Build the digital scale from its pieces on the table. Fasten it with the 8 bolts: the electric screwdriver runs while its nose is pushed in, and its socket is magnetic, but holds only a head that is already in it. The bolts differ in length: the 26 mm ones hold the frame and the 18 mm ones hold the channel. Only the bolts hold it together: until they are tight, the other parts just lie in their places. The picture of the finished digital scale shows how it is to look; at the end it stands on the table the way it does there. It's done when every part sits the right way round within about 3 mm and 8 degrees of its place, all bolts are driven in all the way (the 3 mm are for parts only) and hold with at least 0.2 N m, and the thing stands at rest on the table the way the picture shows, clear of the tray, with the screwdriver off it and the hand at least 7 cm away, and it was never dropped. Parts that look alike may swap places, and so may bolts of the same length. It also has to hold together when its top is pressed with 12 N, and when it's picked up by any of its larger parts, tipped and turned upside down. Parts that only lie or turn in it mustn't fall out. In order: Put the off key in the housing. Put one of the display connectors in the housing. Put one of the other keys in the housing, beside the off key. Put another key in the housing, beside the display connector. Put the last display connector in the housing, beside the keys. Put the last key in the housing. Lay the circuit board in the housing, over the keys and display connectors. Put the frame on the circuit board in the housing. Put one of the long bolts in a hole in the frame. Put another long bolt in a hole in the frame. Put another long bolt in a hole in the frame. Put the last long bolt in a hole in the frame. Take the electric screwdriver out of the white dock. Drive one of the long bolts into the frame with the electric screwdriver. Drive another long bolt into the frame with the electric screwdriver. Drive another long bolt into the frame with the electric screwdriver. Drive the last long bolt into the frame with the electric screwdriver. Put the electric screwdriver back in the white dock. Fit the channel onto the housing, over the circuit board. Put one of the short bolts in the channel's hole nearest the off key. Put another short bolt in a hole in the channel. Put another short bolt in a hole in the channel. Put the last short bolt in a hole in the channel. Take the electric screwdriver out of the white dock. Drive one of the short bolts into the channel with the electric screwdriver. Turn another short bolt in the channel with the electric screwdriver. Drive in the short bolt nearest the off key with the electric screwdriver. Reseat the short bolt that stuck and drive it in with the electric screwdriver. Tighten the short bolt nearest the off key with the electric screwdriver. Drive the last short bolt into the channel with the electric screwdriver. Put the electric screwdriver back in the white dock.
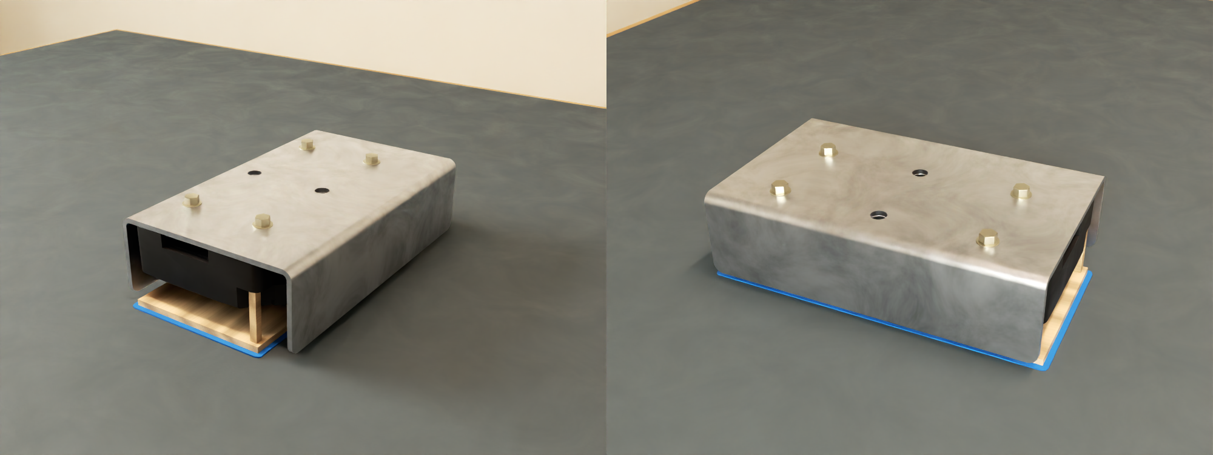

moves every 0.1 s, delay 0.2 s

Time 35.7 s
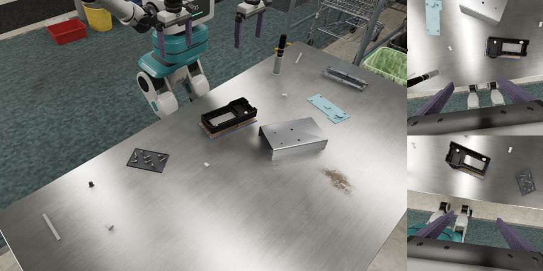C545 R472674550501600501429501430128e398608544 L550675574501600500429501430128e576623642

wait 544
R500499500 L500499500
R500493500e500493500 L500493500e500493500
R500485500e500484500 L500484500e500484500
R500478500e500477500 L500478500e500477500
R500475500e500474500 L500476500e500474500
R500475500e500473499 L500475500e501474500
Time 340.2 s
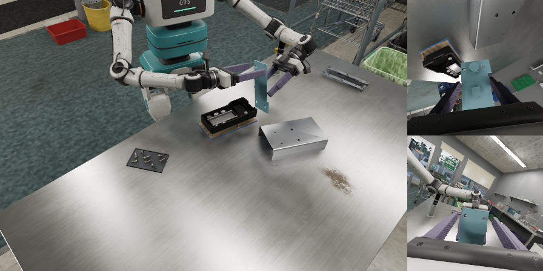C545 R555673519590504544543469415104e424678516 L561698514432552449542470414086e588681619

R509501504
R505500502500501500474
hold
R500500501
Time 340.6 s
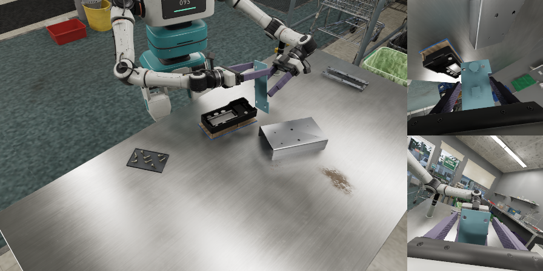C545 R559673521590504543543469415104e427678517 L562698514432552449542470414086e588681619

hold
hold
R500500500 L500500500
hold
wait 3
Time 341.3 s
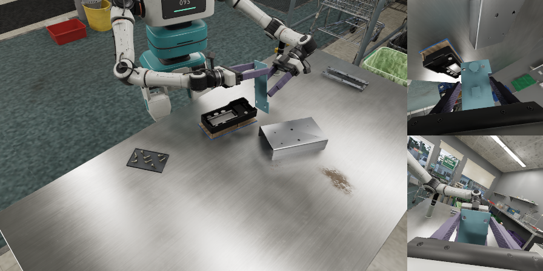C545 R559673521590504543542469415086e427678517 L562698514432552449542470414086e588681620

hold
hold
hold
Re499494497
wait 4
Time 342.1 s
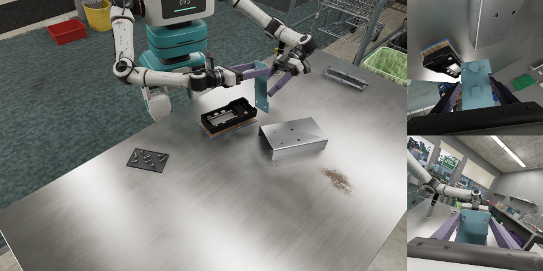C545 R559673521590504543542469415086e426677516 L562698514432552449542470414086e588681620

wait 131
L500500500500500500517
hold
hold
hold
hold
hold
hold
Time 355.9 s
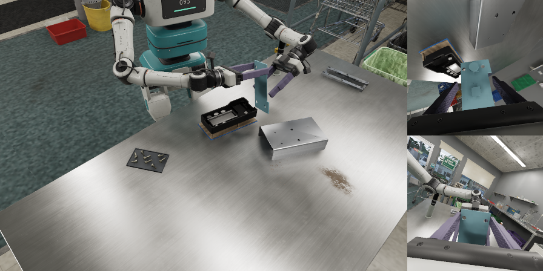C545 R559673521590504543542469415086e426677516 L561698514432552449542470414103e588681620

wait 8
Le505495504
Le510486507
L500499500e512481508
Le512479507
Le511480506
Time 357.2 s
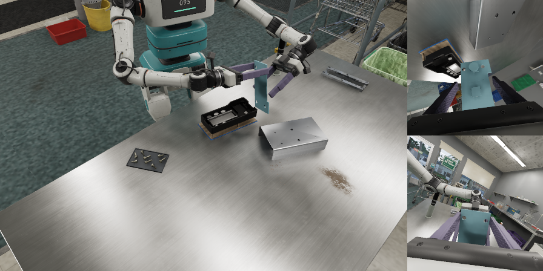C545 R559673521590504543542469415086e426677516 L561698514432552448542470414103e591676622

Le510480505
Le508480504
Le507480503
Le506481502
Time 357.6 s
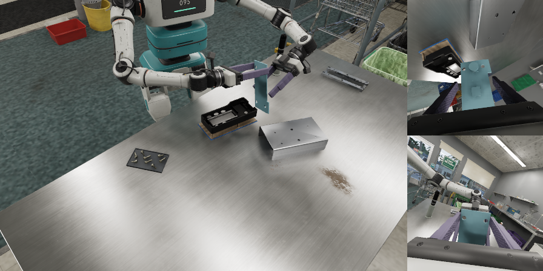C545 R559674521590504543542469415086e426677516 L561698514432552449542470414103e596667624

Le506481501
Le505481501
Le504482500
Le503482499
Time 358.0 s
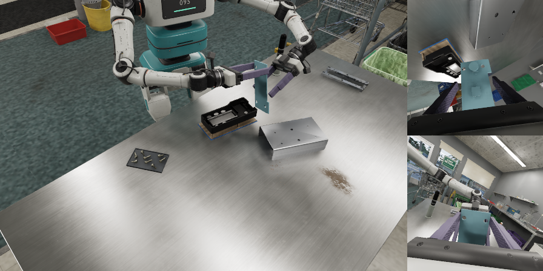C545 R559674521590504543542469415086e426677516 L561698514432552448542470414103e598659624

Le502485499
hold
hold
hold
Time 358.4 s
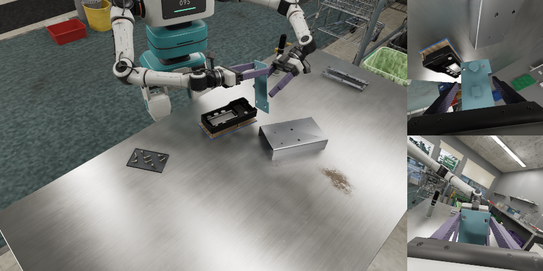C545 R559673521590504543542469415086e426677516 L561698514432552448542470414103e599653623

hold
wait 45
L503499502
L507497505500500500490
L514496510499500499500
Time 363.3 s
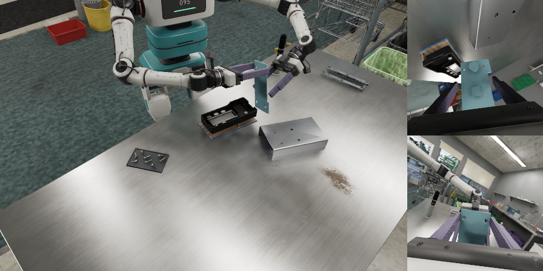C545 R559673521590504543542469415086e426677516 L562698515432552449542470414103e599653624

L521496514499500496479
L529499520498500493500
L534502524497501490489e504491523
Re501499500 L538508528496502486500
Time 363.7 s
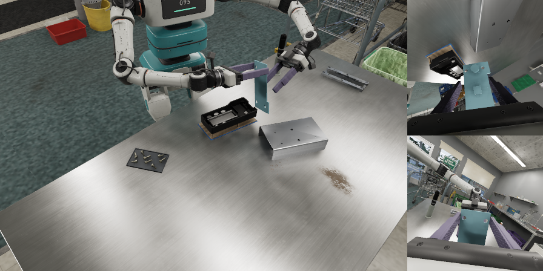C545 R559673521590504543542469415086e426677516 L571696521435555447540466415082e600651630

L539511528496503484488
R498500499 L541513529497503483500
R495503498498499500500 L542514529497503483489
R491503497493499500500 L542513529497503482500
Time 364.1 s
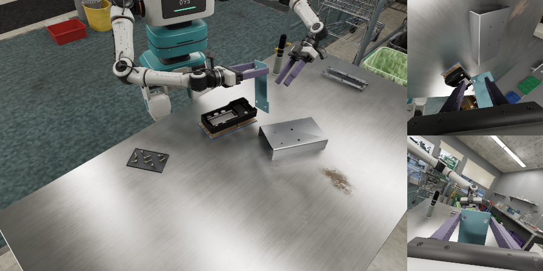C545 R559674521590505543542469415086e426677516 L588701534447566446527453416059e601647641

R489505496486499501500 L542513530497503482489
R487510496478497501500 L543512530498504482500
R486513496472495502500 L545511530499504482489
R486517497468493502500 L544511530500504483500
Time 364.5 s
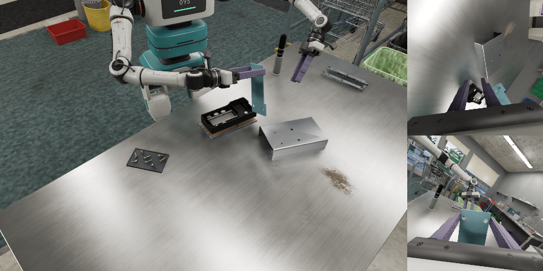C545 R554676519589514544545452425086e422673514 L607707547464575445508444417037e600646651

R486517497466492502500 L542511530500505483489
R486517496466490503500 L542512530501505482500
R486516495466487503500 L543511531501505482496
R486517495467485504500 L543510531501505483500
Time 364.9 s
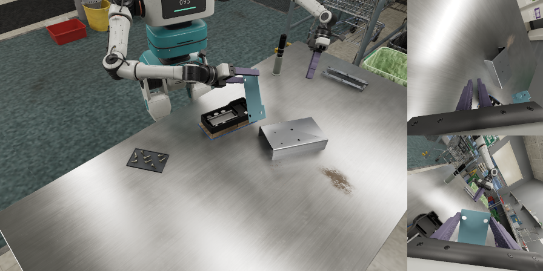C545 R548684518583539541554424463086e419665510 L627712561481583447487445418015e599645658

R485517495468484504500 L542510530502505483500
R485517496469482504500 L542509529503505483500
R484517496470480505500 L542508529504505483500
R485516496471479506500 L543509530504505483500
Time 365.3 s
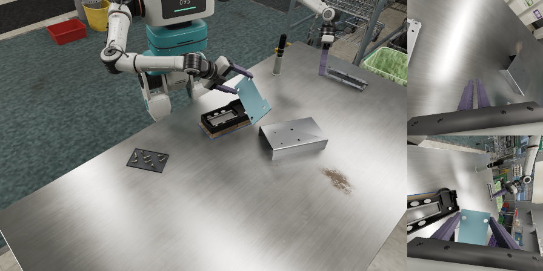C545 R541692516570562535560422518086e420658508 L645716574499587451467453418011e597644663

R484516496473478506500 L543509530505506483503
R484516496474476507500 L543510530505506483500
R484516495476474508500 L543510530506505483500
R484515495478473509500 L543510531507505484496
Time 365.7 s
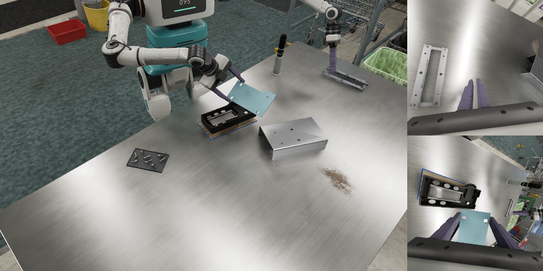C545 R534699514553581525551446567086e424651508 L665720588517588456449470420013e597644664

R485515495479472509500 L542509530507506485500
R484515495481471510500 L538508527506505486500
R483514496483471511500 L532507523505503488504
R483513495484470511500 L523505517504502491500
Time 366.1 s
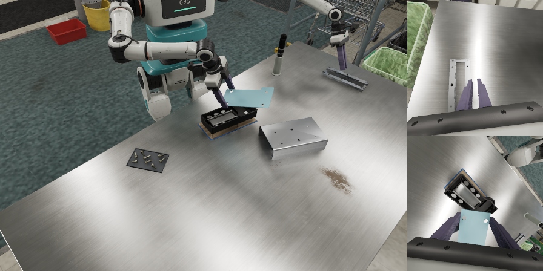C545 R527706512531594516520478595086e431646508 L683724601533586462438490422012e597646662

R484514495486469512500 L514503512503502494500
R484514495489470513500 L507501506
R485515495491471513500 L502501502
R487517496493476511500
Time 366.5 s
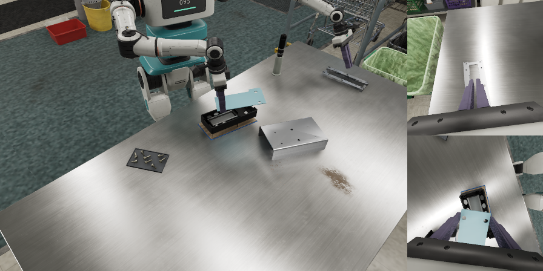C545 R519712510508600504475498597086e439643510 L690725607540585465435500424008e598647661

R490519497495482508500
R495519499497489505500
R498517499
R500513500500499500500
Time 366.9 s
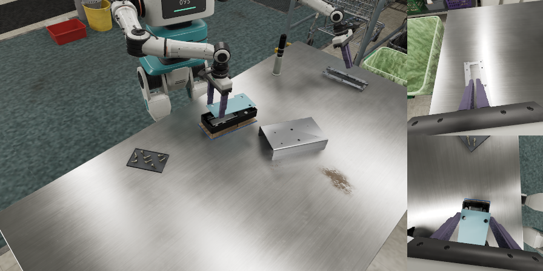C545 R514721508495600496449501586086e444644512 L690726607540585465435500424008e598647661

R500507500
R500503500
R500501500500500500500
hold
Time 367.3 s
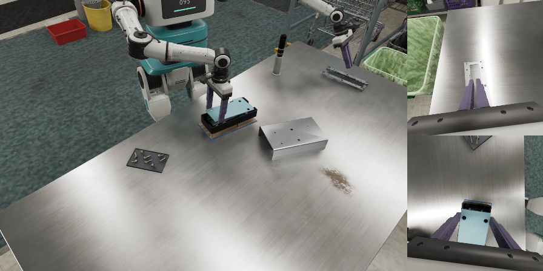C545 R514725508494600496448501585086e444646512 L690726607540585465435500424008e598647661

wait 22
R500500501
R500501501500500501500
R500502500
R500503500
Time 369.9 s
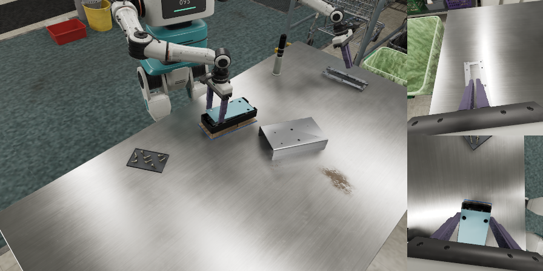C545 R514725508494600496448500585086e445646512 L690726607540585465435500424008e598647661

R500503500
R500502500
R500501500
hold
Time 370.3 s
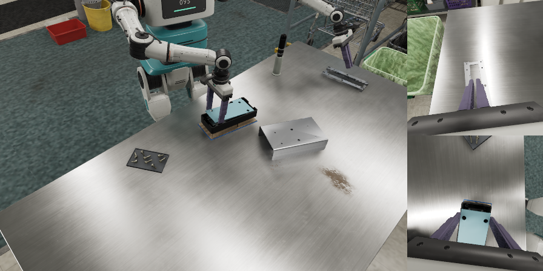C545 R514726508493600496448500585086e445647513 L690726607540585465435500424008e598647661

hold
R500500500
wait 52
R500500500 L500501500
R500503499 L500504500
R501505499 L500509499
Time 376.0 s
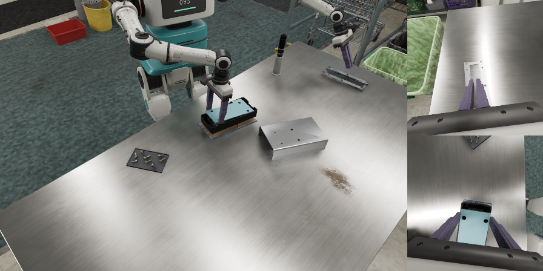C545 R514726508493600496448500585086e445647513 L690726607540585465435500424008e598647661

R501505500 L500512499
R501504501499500500514 L500512499
R500502501499500500510 L500511500
L500510500
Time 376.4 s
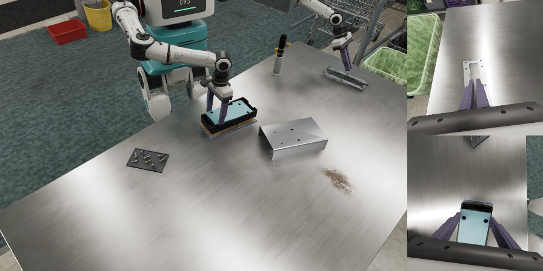C545 R514729508493600495448500585086e446648513 L690730606540585465435500424008e598649659

hold
hold
R500497499 L500500500
R501493499
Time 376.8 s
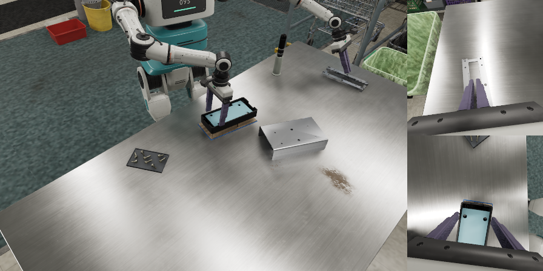C545 R514729508493600495448501585096e446648513 L690733606540585465435500424008e598650658

R501486500
R501480500
R500478500
R500480500
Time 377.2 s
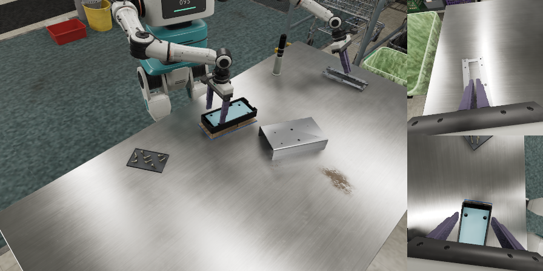C545 R515723508493600495448501585096e446645513 L690733606540585465435500424008e598650658

R499484501
R499488501
hold
hold
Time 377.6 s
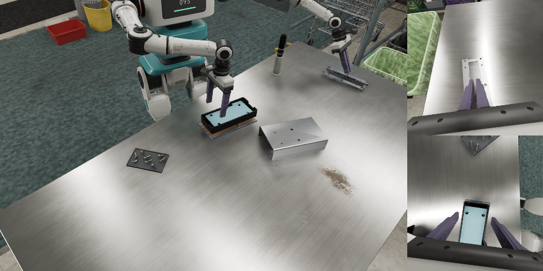C545 R515715508493600495448501585096e445641512 L690733606540585465435500424008e598650658

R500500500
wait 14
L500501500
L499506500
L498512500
